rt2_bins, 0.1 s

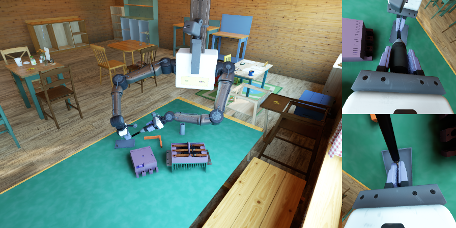R 441 -439 77, -22 27 -94, 92 36 -12, 4. L 392 -288 155, 27 -83 -48, -93 -36 11, 37. Base. Camera 1560 101 1024, -84 -16 -53, -19 98 0

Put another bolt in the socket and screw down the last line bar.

0 128 128 129 128 128 128 244 128 128 128 128 128 128 254 128 128 128
